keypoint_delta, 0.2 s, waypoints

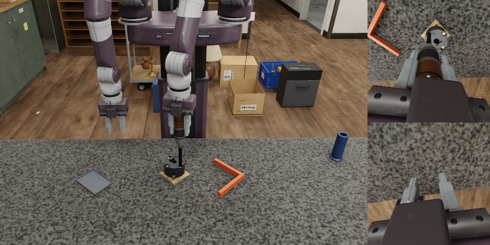R -247 616 944, 0 100 0, -100 0 -2, 36. L -13 538 825, 1 100 1, -97 0 25, 37. Base. Camera 748, 0 53 85, 100 0 0

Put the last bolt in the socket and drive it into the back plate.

R500500499 L501509502508500496489501501 B500500500
